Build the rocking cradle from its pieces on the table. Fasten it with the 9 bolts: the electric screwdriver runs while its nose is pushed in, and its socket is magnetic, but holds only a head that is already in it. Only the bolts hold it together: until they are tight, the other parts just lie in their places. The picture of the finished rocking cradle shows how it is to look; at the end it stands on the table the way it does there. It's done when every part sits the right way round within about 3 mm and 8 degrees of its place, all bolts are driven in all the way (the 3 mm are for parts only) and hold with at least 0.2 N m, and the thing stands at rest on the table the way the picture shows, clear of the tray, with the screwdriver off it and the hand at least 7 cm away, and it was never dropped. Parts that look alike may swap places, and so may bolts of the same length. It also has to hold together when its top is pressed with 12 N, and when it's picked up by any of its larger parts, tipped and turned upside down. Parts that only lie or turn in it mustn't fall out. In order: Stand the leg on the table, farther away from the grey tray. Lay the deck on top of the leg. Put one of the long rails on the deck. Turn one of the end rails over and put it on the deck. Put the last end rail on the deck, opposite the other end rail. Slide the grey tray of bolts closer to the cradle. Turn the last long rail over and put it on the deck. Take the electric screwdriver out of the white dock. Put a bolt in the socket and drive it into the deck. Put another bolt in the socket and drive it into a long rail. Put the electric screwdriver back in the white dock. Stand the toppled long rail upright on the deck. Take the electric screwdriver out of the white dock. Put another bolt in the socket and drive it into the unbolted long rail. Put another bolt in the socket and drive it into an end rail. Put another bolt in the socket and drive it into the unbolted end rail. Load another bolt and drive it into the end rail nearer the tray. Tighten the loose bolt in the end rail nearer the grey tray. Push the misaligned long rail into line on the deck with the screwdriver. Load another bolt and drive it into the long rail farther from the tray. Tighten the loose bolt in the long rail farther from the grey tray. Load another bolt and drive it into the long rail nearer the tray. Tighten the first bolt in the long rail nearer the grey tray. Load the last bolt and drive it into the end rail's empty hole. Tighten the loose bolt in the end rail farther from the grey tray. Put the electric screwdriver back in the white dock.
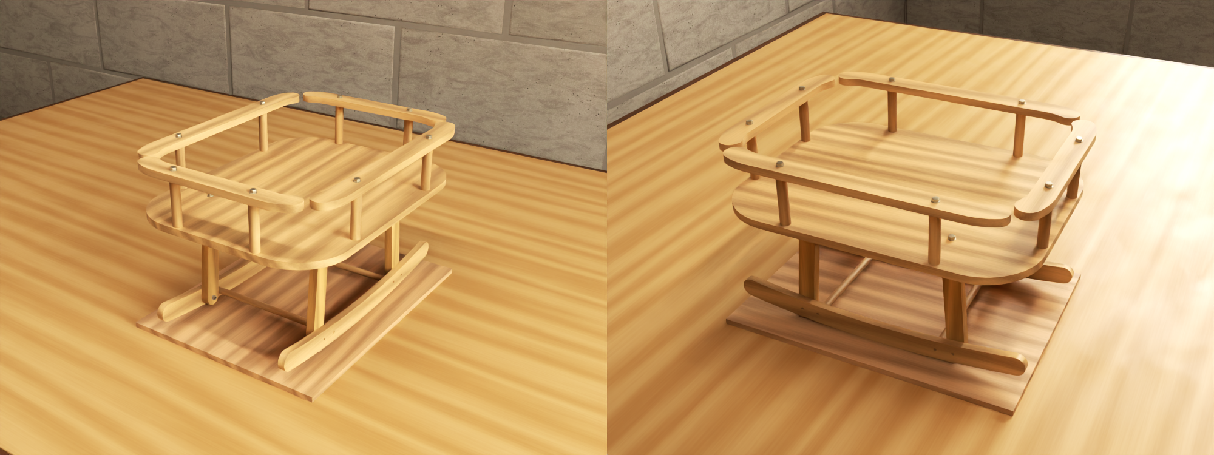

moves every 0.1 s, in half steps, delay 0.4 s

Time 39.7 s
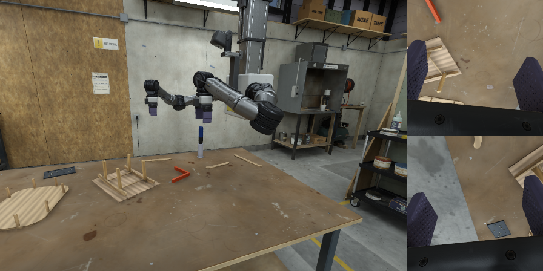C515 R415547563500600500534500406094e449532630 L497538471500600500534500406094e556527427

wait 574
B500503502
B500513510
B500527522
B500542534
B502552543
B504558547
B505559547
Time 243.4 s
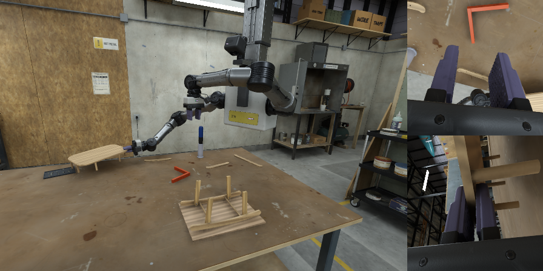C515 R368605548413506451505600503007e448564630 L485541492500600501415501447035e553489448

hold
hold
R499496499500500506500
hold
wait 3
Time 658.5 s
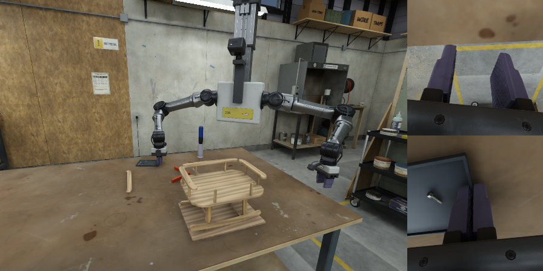C515 R426627549501600500600499503003e416545622 L649614463500600499490501600040e697535520

hold
hold
hold
hold
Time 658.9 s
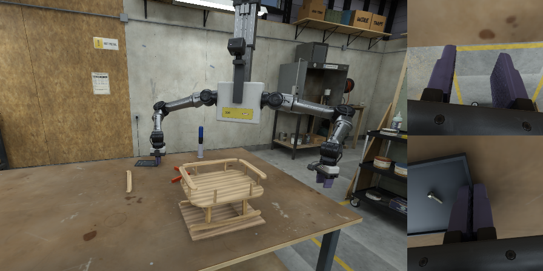C515 R424627549500600500600500503003e416545622 L649614463500600499490501600040e697535520

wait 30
R496502501
R500502503
R503500506
R507498507
R507496507499500501500
R506496503
hold
R501496499500502500500
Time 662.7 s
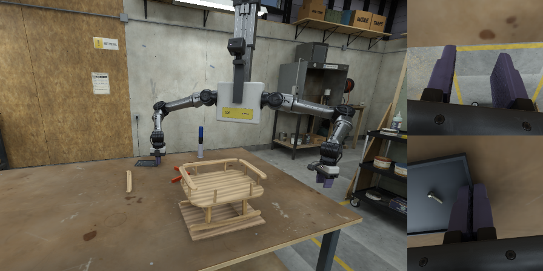C515 R424627549499600500600501503003e416545622 L649614462500600499490501600040e697535520

hold
hold
hold
hold
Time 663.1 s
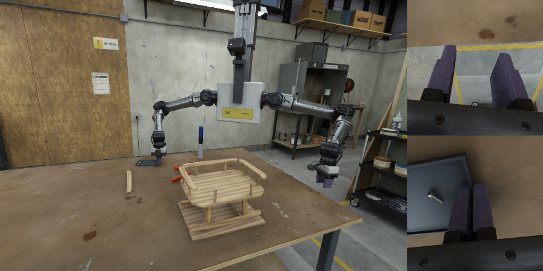C515 R425627550499600500600501504003e416545622 L649614463500600499490501600040e697535520

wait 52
R506500503
R512502508
R517504509
R519504512500502497500
R522506515
R525506518
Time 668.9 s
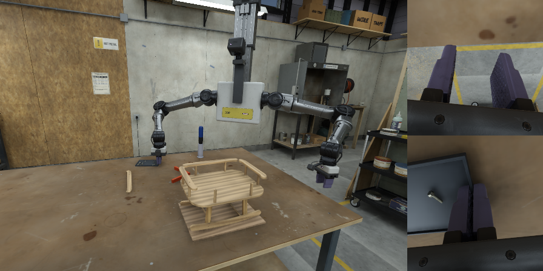C515 R425627550499600500600501504003e416545622 L649614463500600499490501600040e697535520

R525506518
R523506517
R523506517
R525506518
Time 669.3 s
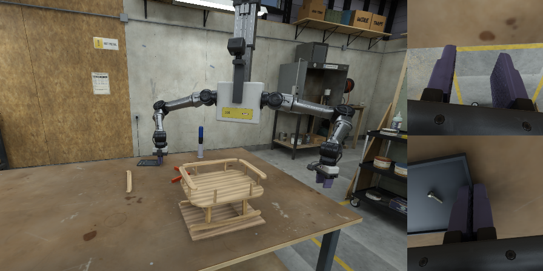C515 R428627551499600499600501504003e416544623 L648614462500600499490501600040e697535520

R526506517
R528506518
R528506518
R525506518
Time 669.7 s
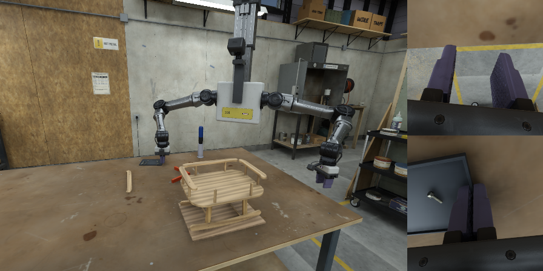C515 R431627554499600499600501505003e416543624 L648614462500600499490501600040e697535520

R525506518
R525506518
R525506518
R523506519
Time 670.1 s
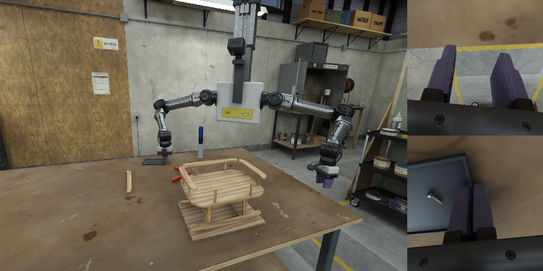C515 R435627556499600499600501504003e416542626 L648614462500600499490501600040e697535520

R523506519
R525506518
R525506518
R526508519
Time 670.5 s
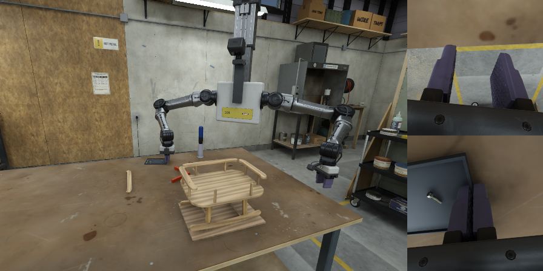C515 R438627559499600499600502505003e416542626 L648614462500600499490501600040e697535520

R526508519
R523508519
R526508519
R526508519
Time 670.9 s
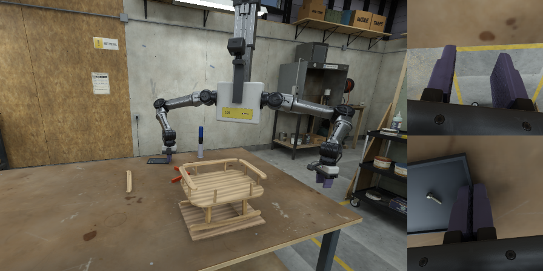C515 R441627561499600499600501505003e416541627 L648614462500600499490501600040e697535520

R526506519
R526506519
R526506519
R523506519
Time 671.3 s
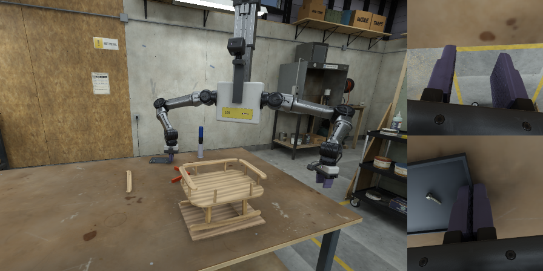C515 R444627563499600499600501505003e416540628 L648614462500600499490501600040e697535520

R525504518
R525504518
R523504517
R523504517
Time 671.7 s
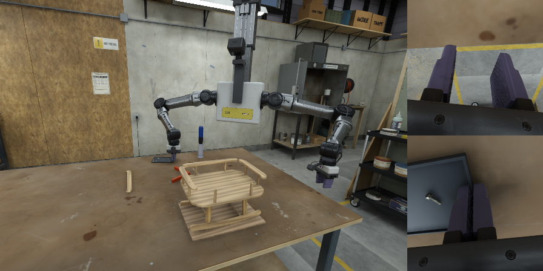C515 R448627566499600499600501505003e416540629 L648614462500600499490501600040e697535520

R523504517
R523506517
R523504517
R525504518
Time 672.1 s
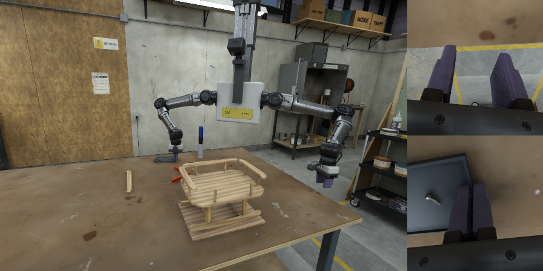C515 R451627568499600499600501505003e416540630 L648614462500600499490501600040e697535520

R523504517
R522504515
R521504514
R522504515
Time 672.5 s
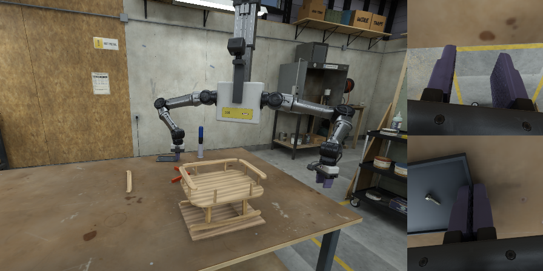C515 R455627571499600499600501504003e417540630 L648614462500600499490501600040e697535520

R521504514
R516506512
R512506508
hold
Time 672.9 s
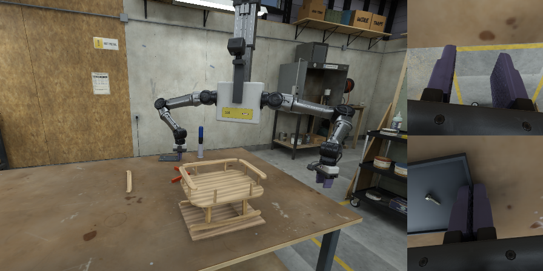C515 R458627573499600499600501504003e417540630 L648614462500600499490501600040e697535520

hold
hold
hold
hold
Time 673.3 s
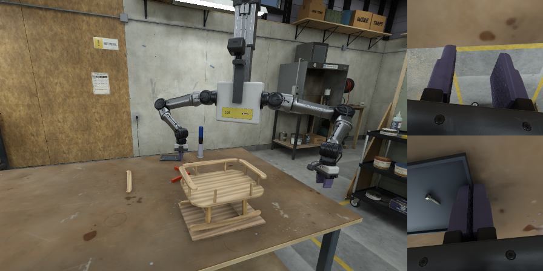C515 R460627574499600499600501504003e417541631 L648614462500600499490501600040e697535520

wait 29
R507506507501498499500
R500506508501492499500
R491506511501486499500
R483506511501482499500
R476506509501478501500
R469506507500476503500
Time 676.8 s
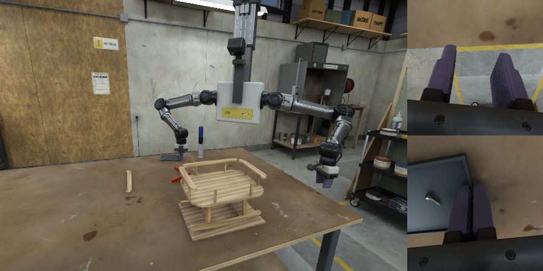C515 R460627574499600499600501504003e417541631 L648614462500600499490501600040e697535520

R463506507500478503500
R460504504500480503500
R462504503500482503500
R465504500500484503500
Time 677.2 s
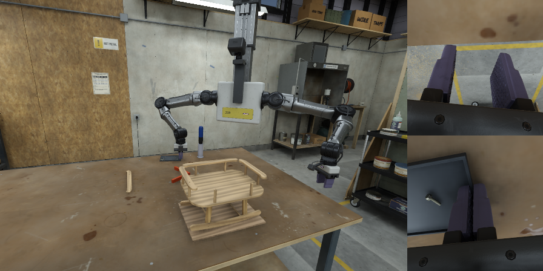C515 R459627575501600499599499513003e416538631 L649614462500600499490501600040e697535520

R462504497500484503500
R459506497500486503500
R461506496498486504500
R461506496498486504500
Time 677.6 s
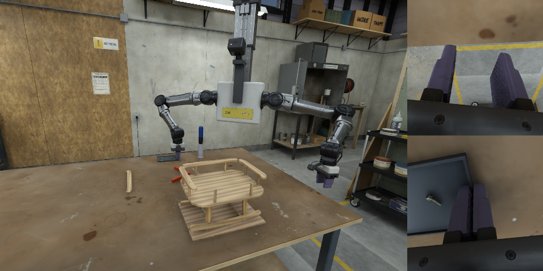C515 R454627576501600500597499526003e416533632 L649614463500600499490501600040e697535520

R459506494500486503500
R456506494500486503500
R458506493498486504500
R459504491498486504500
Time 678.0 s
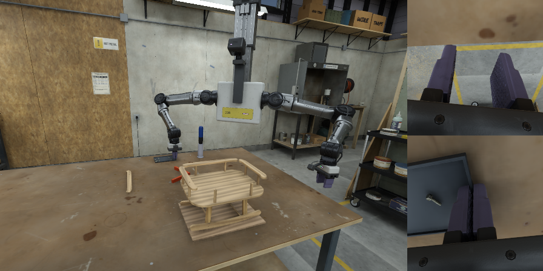C515 R447627576501600500593499537003e416531632 L649614463500600499490501600040e697535520

R462504489500486503500
R462504486499486501500
R462504483500488503500
R464504482500486503500
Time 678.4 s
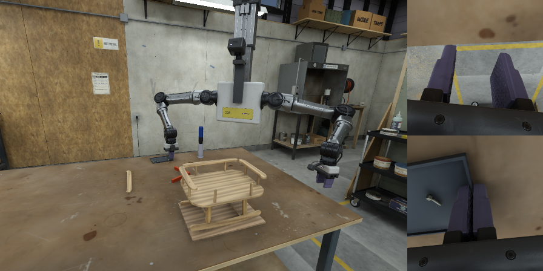C515 R441627575501600500589499546003e416529633 L649614463500600499490501600040e697535520

R467504482500486503500
R468506480499486501500
R471506478497486503500
R473506473497486503500
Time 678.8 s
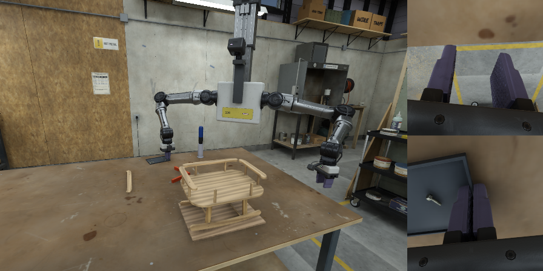C515 R435627573501600500584499555003e415528632 L649614463500600499490501600040e697535520

R476504471499486501500
R479506468499486501500
R482504465497486503500
R487504466497486503500
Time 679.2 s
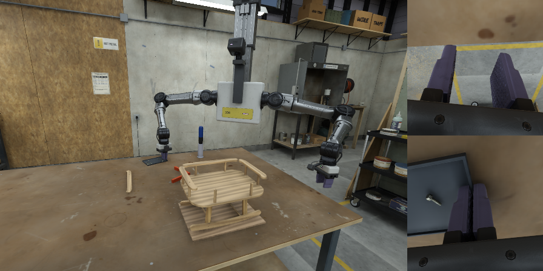C515 R430627570501600500578499563003e415530632 L649615463500600499490501600040e697535520

R493504466499488501500
R496504463499488501500
R499504463499488501500
R500502462499488501500
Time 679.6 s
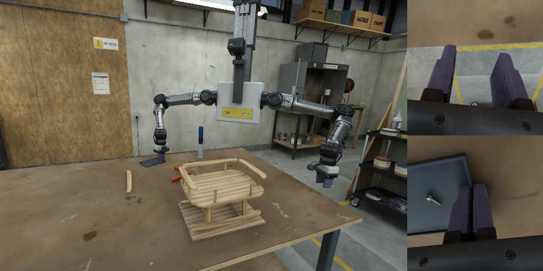C515 R426627565501600500571500570003e415533630 L649615463500600499490501600040e697535520

R503502462499488501500
R507504461499486501500
R510506464499488501500
R513504464499488501500
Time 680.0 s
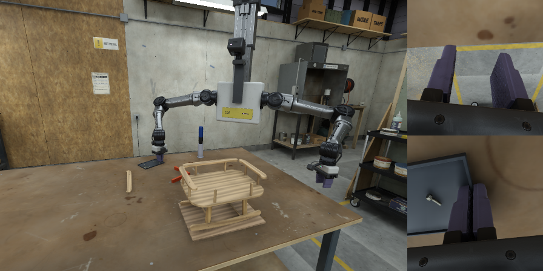C515 R425627560501600500565500576003e415538627 L649615463500600499490501600040e697535520

R516504467497490500500
R517506465497488500500
R518506464497488500500
R520506463499488499500
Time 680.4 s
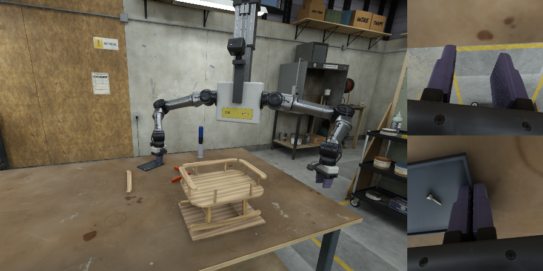C515 R425627554500600500560500580003e416543624 L648615463500600499490501600040e697535520

R520506463499486499500
R520504463497486500500
R520504465497486500500
R521504470497488500500
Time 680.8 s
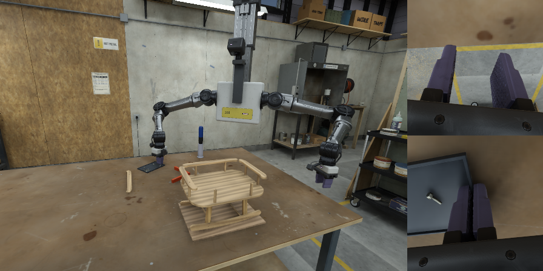C515 R427627548500600500557500582003e416547621 L648615463500600499490501600040e697535520

R519504474497488500500
R518504478499490499500
R513504485
hold
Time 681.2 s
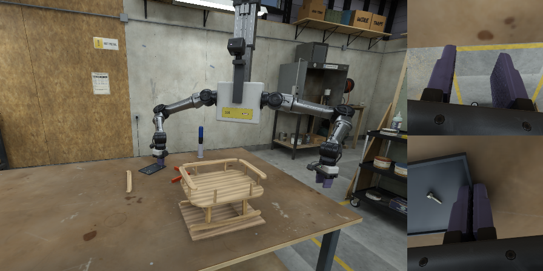C515 R429627543500600500552500585003e417552617 L649615463500600499490501600040e697535520

R506504495
hold
hold
hold
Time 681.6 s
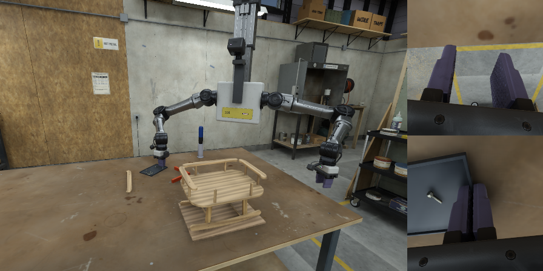C515 R432627539499600500549500587003e418554614 L649615463500600499490501600040e697535520

hold
hold
hold
hold
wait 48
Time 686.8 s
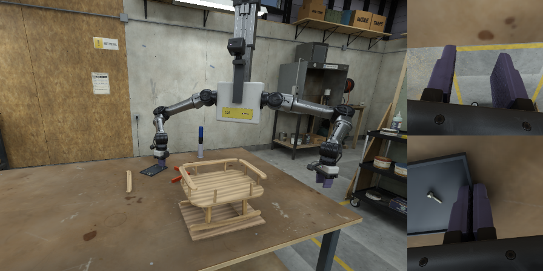C515 R432627539500600500548500588003e418554614 L649615463500600499490501600040e697535520

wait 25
R504504496499496499514
R504504496499496499508
hold
hold
hold
R503504497
R504498499
R503482500
R497458497500502500534
R489432491500506500500
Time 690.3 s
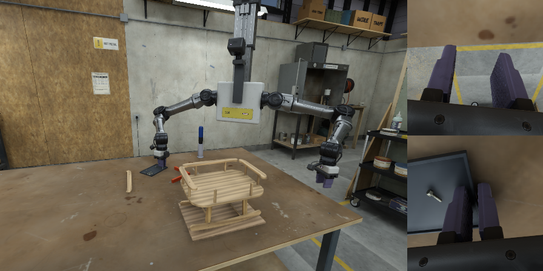C515 R432627539500600500547500588011e418554614 L649614463500600499490501600040e697535520

R480422481500514500500
R460438466500524500500
R444458451500532500500
R436476445500534500500
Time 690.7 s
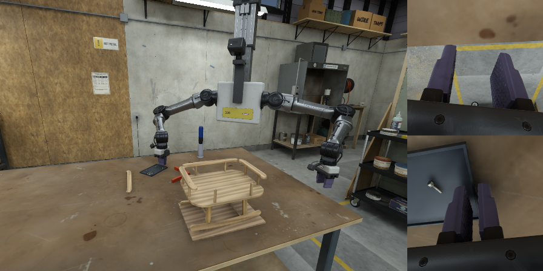C515 R433623538500600500547500588011e417552615 L649614463500600499490501600040e697535520

R432486443500532500500
R427496442500532500500
R425504439500532500500e507518437
R425512439500532500500
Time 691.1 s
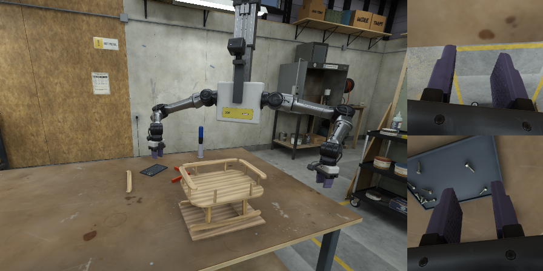C515 R425610532500600500561500579039e416549612 L649614463500600499490501600040e697535520

R426518443500532500500
R433532448500532503500
R444540457500530503500
R461540473500524503500
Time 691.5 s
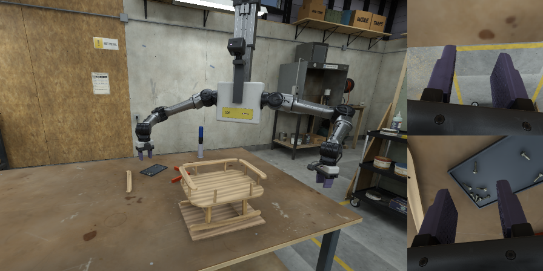C515 R409608519501600500578500562045e417554600 L649615463500600499490501600040e697535520

R477532486500516503500
R487518495
R496506498500502500500
hold
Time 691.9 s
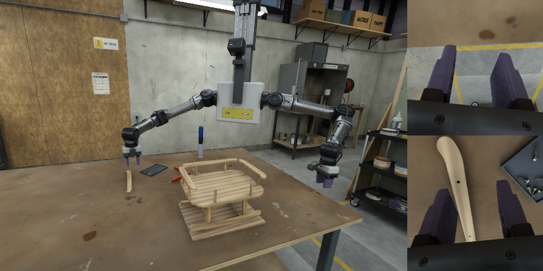C515 R395614508501600500591499542045e421558584 L649614463500600499490501600040e697535520

hold
hold
hold
hold
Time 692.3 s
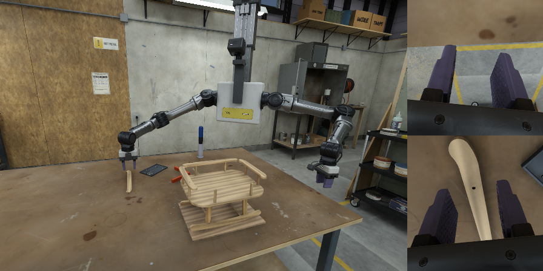C515 R392618506501600500594500535045e423559580 L649614463500600499490501600040e697535520

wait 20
R500504497
R505512487
R508520476
R510524469
R507526469
